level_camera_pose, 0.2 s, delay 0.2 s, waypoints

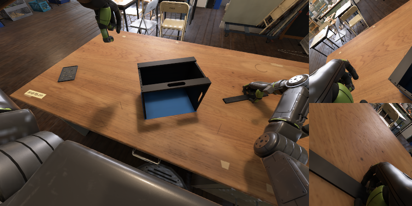R 522 507 411, 0 100 -1, -19 1 98, 16, tips 17 25 108, 17 68 108, 6 44 74, -10 40 66, -21 39 60. L -133 186 413, 1 100 0, -18 0 -98, 29, tips 16 -17 107, 16 -77 108, 6 -44 74, -10 -40 66, -21 -39 60. Base. Camera 504, 0 81 59, 100 0 0
R631627353500600499481501598016t500500500i500500500m500500500r500500500l500500500 L467546353501600500482500402029t500500500i500500500m500500500r500500500l500500500 B500500500

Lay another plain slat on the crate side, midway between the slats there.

R631627352500600500480500598002t500504497i501491497m500500495r500500495l501501496 L467546353500600500482500402028i500501500m500500499r500500498l500499499 B500499500
